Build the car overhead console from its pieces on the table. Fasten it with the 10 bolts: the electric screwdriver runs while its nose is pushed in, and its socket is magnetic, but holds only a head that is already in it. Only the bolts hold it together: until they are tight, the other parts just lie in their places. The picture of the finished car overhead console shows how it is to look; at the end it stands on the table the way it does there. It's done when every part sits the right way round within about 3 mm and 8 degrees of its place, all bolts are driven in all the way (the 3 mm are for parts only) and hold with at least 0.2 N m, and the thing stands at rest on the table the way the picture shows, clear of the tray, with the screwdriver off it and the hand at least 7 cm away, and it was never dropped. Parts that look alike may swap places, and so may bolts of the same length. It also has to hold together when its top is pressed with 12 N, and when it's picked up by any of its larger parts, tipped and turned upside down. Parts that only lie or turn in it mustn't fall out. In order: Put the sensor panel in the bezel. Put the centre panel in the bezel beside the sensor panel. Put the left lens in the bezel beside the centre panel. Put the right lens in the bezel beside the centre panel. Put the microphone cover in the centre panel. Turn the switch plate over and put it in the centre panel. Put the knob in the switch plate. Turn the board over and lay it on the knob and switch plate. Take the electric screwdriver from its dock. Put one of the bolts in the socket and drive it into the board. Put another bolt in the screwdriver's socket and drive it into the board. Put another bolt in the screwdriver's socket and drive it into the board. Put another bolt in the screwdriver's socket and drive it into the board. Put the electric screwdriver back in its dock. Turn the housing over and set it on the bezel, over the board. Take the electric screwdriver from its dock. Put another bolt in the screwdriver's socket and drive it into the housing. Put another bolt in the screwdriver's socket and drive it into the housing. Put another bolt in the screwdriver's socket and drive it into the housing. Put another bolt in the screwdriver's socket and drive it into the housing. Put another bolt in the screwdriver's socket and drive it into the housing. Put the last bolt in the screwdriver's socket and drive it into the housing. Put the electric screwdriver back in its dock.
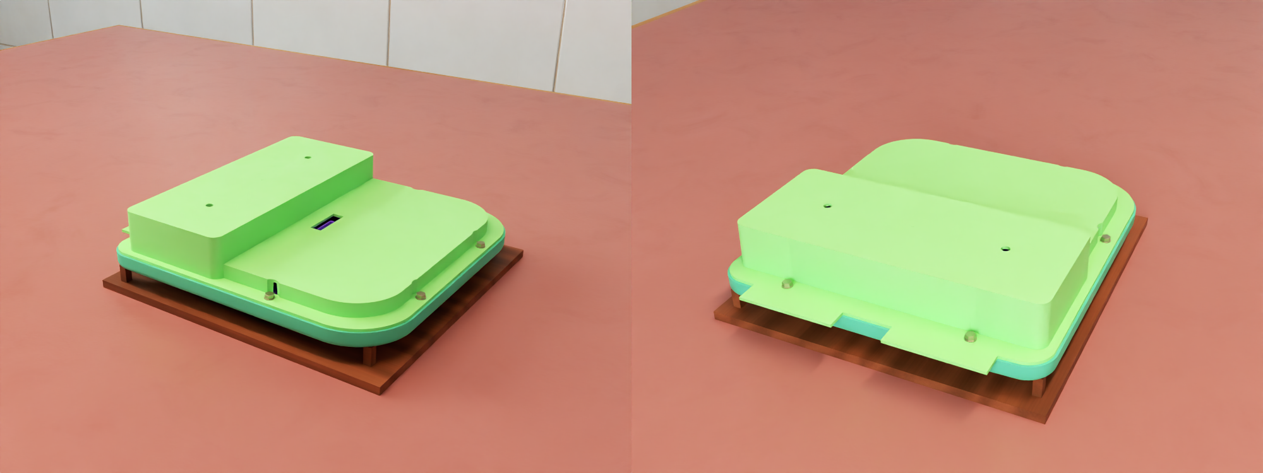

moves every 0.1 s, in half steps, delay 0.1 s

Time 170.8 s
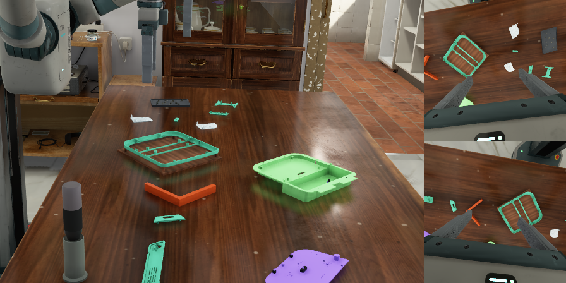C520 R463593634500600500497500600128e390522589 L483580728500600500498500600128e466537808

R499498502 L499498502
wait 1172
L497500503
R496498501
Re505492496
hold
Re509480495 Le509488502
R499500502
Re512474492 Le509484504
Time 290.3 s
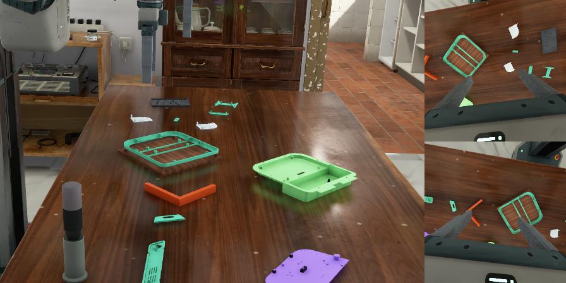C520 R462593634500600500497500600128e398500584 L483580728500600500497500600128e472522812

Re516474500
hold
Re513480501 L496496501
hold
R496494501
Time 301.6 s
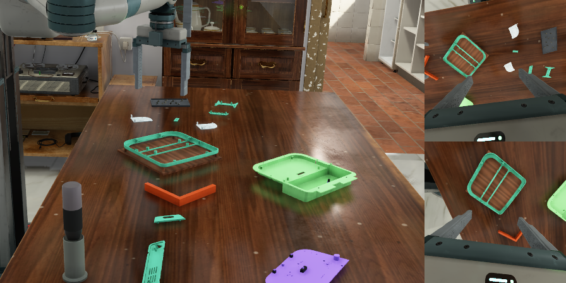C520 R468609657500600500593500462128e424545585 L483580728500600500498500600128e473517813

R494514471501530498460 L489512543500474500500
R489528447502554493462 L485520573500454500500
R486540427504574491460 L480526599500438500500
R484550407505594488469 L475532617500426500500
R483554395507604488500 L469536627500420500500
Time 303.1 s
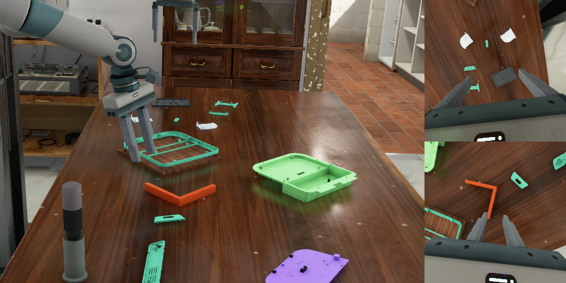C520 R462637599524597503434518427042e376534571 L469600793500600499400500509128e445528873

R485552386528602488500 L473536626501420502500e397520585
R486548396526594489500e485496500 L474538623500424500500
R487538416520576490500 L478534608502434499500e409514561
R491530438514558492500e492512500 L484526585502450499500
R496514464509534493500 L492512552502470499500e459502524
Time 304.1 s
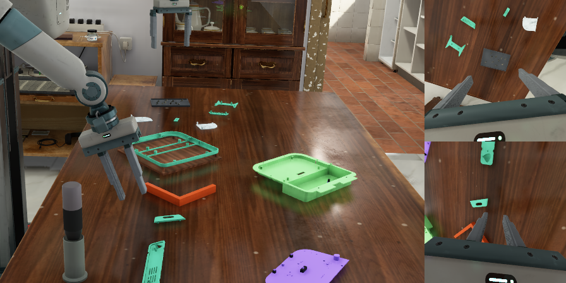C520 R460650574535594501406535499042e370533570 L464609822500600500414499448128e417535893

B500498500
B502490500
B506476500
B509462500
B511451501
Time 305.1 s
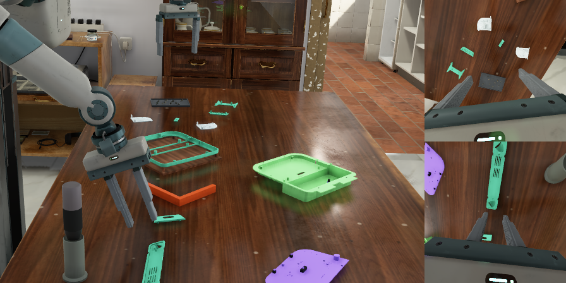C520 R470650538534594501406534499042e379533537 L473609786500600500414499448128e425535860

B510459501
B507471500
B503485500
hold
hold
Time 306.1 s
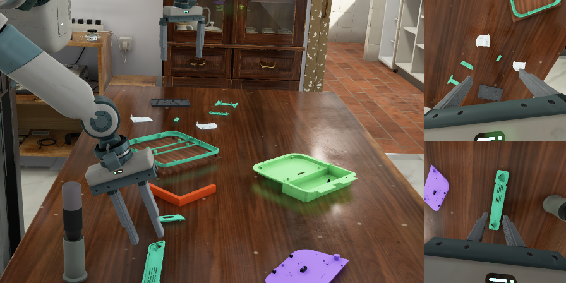C520 R474650522534594501406535499042e384533519 L477609771500600500415499448128e430535842

hold
hold
hold
hold
hold
hold
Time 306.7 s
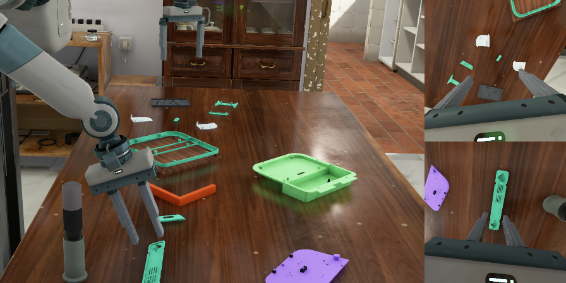C520 R474649523535594501406535499042e384533519 L477609771500600500415499448128e430535842

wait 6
R499504502
R502514506
R504524507
R506526507
R505520505
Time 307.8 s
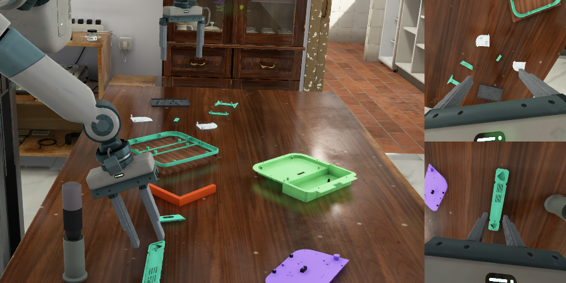C520 R474652523535594501406535499042e385534519 L477609771500600500415499448128e430535842

R502514506
R499508504
R499504502
hold
hold
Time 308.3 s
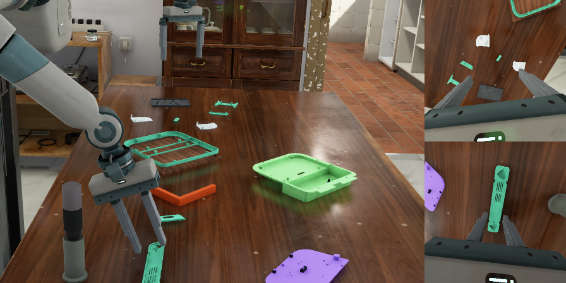C520 R475655524535594501406535499042e387536519 L477609771500600500415499448128e430535842

hold
R499498502
hold
hold
hold
R498498501
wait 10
R501500502499502502500
R505508503499502504500
R509518504498502507500
R509526504
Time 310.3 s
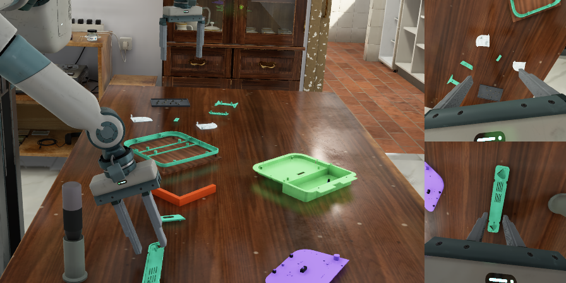C520 R475656524534594500406534499042e388537519 L477609771500600500415499448128e430535842

R509528504
R504520501
R502512501
R501504502
R501502502
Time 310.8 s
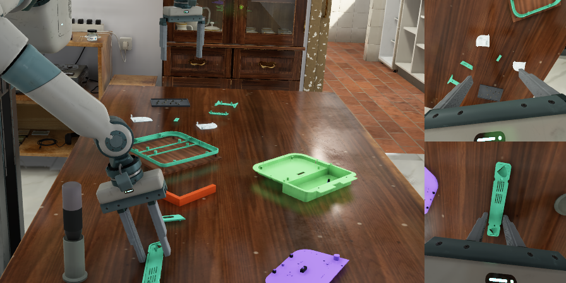C520 R477661524531595500405531500042e392540519 L477609771500600500415499448128e430535842

R498500501500500500486
hold
hold
hold
R498498501500500500493
R498498501500500500504
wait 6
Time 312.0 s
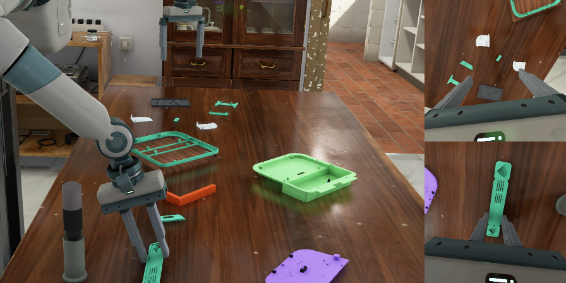C520 R477661524531595500405531500035e393540519 L477609771500600500415499448128e430535842

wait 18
R498490501
R496470501
R497448511498490501500
R497432532492472502500
R499436563484446502500
R501454591476420505500
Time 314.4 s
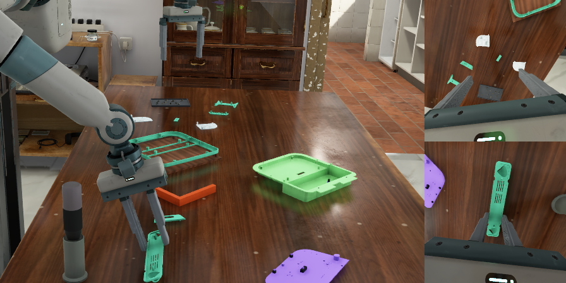C520 R477654527531595500405530491035e390538519 L477609771500600500415499448128e430535842

R502472612471402506500
R504486619469392507500
R505492621469388507500
R504494619471386506500
R502496620471386506500
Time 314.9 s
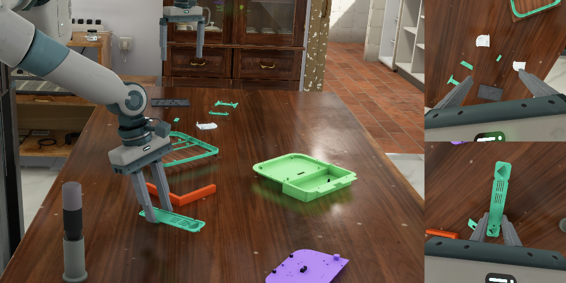C520 R478649549527596500436518425035e392539519 L477609771500600500415499448128e430535842

R500498620472386506500
R498498621473386508500
R494498620473386508500e571542516
R494494620475386507500
R497492623477386506500
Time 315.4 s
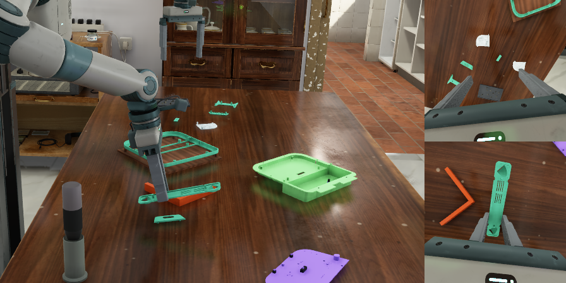C520 R477649574522598500512498401035e404547521 L477609771500600500415499448128e430535842

R500492627479386506500
R504494626479384506500e604548539
R506494625479384506500
R505492621479384508500
R505492621481384507500
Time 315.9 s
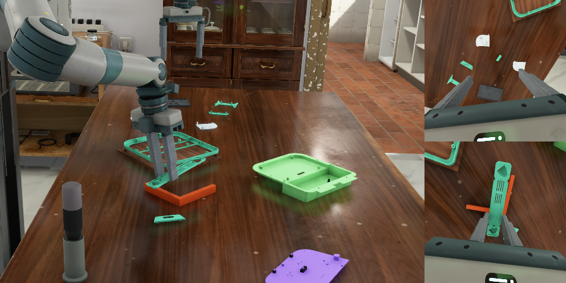C520 R477648599517598501581486444035e423556527 L477609771500600500415499448128e430535842

R503492622483384507500e617526569
R503494624485384506500
R501494624485384506500
R501496624488384508500
R503494624487384506500e615502601
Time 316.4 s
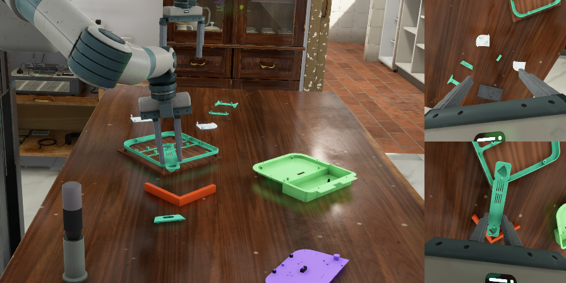C520 R478647625512599501596488524035e446562542 L477609771500600500415499448128e430535842

R503494624490384507500
R505494621491384505500
R505496621491384507500
R503496622493382506500
R501496622493382506500
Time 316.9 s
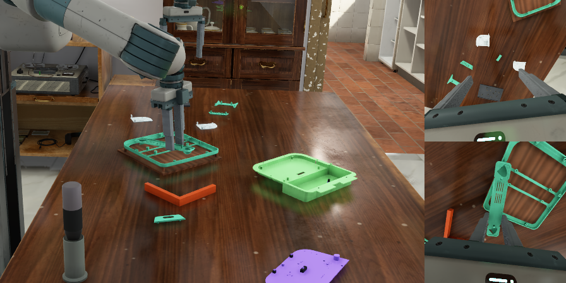C520 R480646650507600501546496589035e469562564 L477609771500600500415499448128e430534842

R500498620495382505500e577476626
R500498618497384505500
R500496618497386505500
R501496608497396505500
R501502591499414504500
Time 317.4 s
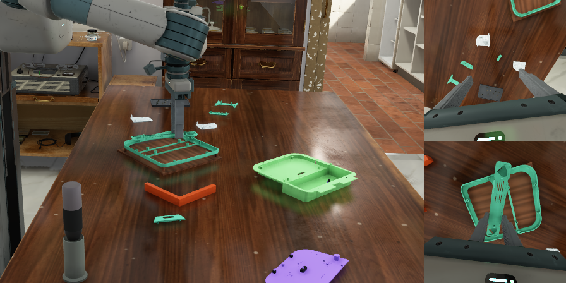C520 R480646676502600500465500594035e484558591 L477609771500600499415499448128e429535842

R499516565499438504500
R497528534501464502500
R497532513
R496524501
R498514499
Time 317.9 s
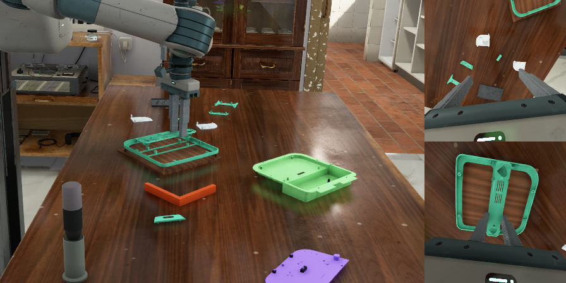C520 R480650687499600500434500575035e488558605 L477609771500600499415499448128e430535842

hold
R499504498
hold
hold
hold
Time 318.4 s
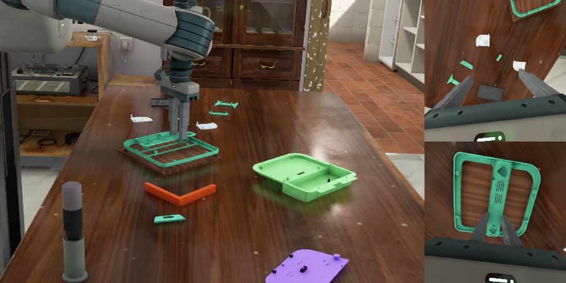C520 R480652687500600500434500575035e488560606 L477609771500600499415499448128e429535842

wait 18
R498500499502500501500
R498500499508500506500
R498502499514500513500
R498502499519500515500
R496504499521500517500
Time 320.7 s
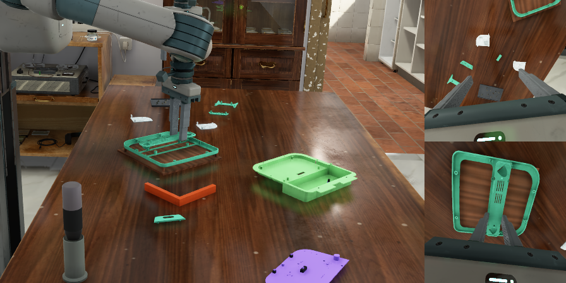C520 R480652687495600504435494575035e487561603 L477609771500600499415499448128e430535842

R496504499521500517500
R496504501521500517500
R496504501521500517500
R496504499521500517500
R496502499521500517500
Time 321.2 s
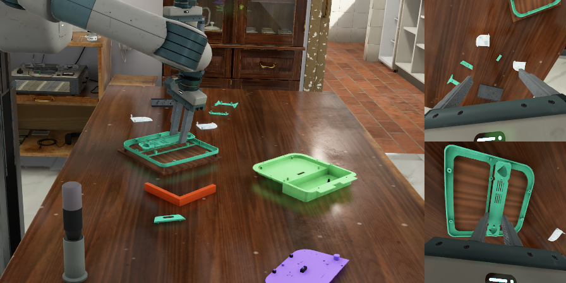C520 R479654687483597519436474573035e483565593 L477609771500600499415499448128e429535842

R498502499518500514500
R496506499511500509500
R498510499
R496510499
R498510499
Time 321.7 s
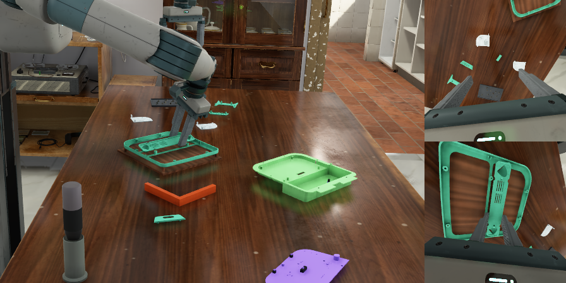C520 R479655687475593528439463570035e480569588 L477609771500600499415499448128e429535842

R499506498
R501502496
R503500495
R503502495
R501500496498500499500
